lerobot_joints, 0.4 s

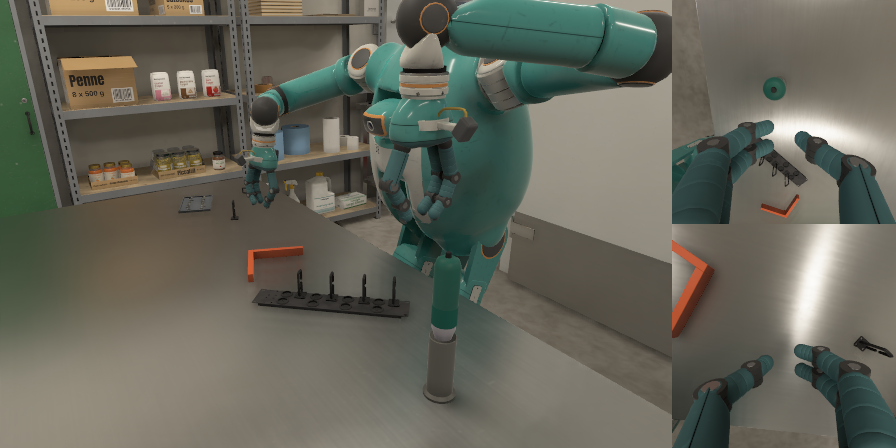R joints 47 66 -43 127 66 -94 138, 371 -257 855, 10 -4 -99, 26 -96 7, 22, tips 0 -20 145, 12 19 147, -12 19 147. L joints 69 93 -47 100 -79 97 26, 425 433 1041, 0 0 -100, 100 0 0, 22, tips 0 20 145, 12 -19 147, -12 -18 146. Torso joints 474. Base. Camera 835 908 1259, -48 -80 -36, -86 52 -2
{"right_j1.pos": 46.5, "right_j2.pos": 66.3, "right_j3.pos": -43.3, "right_j4.pos": 127.0, "right_j5.pos": 65.6, "right_j6.pos": -93.7, "right_j7.pos": 138.4, "right_grip.pos": 18, "right_thumb_x.pos": 0.0, "right_thumb_y.pos": -20.2, "right_thumb_z.pos": 145.5, "right_index_x.pos": 11.5, "right_index_y.pos": 19.2, "right_index_z.pos": 147.0, "right_middle_x.pos": -11.5, "right_middle_y.pos": 19.1, "right_middle_z.pos": 146.6, "left_j1.pos": 69.2, "left_j2.pos": 93.2, "left_j3.pos": -46.9, "left_j4.pos": 99.6, "left_j5.pos": -79.5, "left_j6.pos": 96.5, "left_j7.pos": 26.2, "left_grip.pos": 17, "left_thumb_x.pos": 0.0, "left_thumb_y.pos": 20.3, "left_thumb_z.pos": 145.0, "left_index_x.pos": 11.5, "left_index_y.pos": -18.8, "left_index_z.pos": 146.6, "left_middle_x.pos": -11.5, "left_middle_y.pos": -18.4, "left_middle_z.pos": 146.2, "t1.pos": 473.8, "forward.pos": 0.0, "left.pos": 0.0, "turn_left.pos": 0.0}

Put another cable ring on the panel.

{"right_j1.pos": 39.5, "right_j2.pos": 79.6, "right_j3.pos": -38.4, "right_j4.pos": 121.2, "right_j5.pos": 71.1, "right_j6.pos": -83.0, "right_j7.pos": 122.5, "right_grip.pos": 17, "right_thumb_x.pos": 0.0, "right_thumb_y.pos": -20.3, "right_thumb_z.pos": 145.4, "right_index_x.pos": 11.5, "right_index_y.pos": 19.3, "right_index_z.pos": 147.0, "right_middle_x.pos": -11.5, "right_middle_y.pos": 19.2, "right_middle_z.pos": 146.6, "left_j1.pos": 69.2, "left_j2.pos": 93.1, "left_j3.pos": -46.9, "left_j4.pos": 99.6, "left_j5.pos": -79.5, "left_j6.pos": 96.6, "left_j7.pos": 26.2, "left_grip.pos": 17, "left_thumb_x.pos": 0.0, "left_thumb_y.pos": 19.5, "left_thumb_z.pos": 145.0, "left_index_x.pos": 11.5, "left_index_y.pos": -18.6, "left_index_z.pos": 146.5, "left_middle_x.pos": -11.5, "left_middle_y.pos": -18.5, "left_middle_z.pos": 146.2, "t1.pos": 474.0, "forward.pos": 0.1, "left.pos": 0.0, "turn_left.pos": 0.0}
